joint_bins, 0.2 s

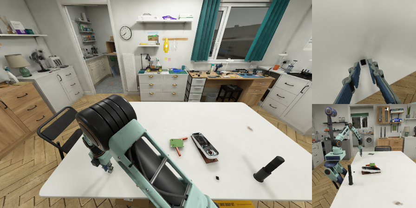R joints -59 45 -5 96 5 39 70, 325 434 42, 0 -1 -100, -30 -95 1, 25. Torso joints 328. Base. Head 1 33. Camera 9 136 725, 84 1 -54, 1 -100 0

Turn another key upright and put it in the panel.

128 129 128 127 129 127 129 46 128 128 128 128 128 128
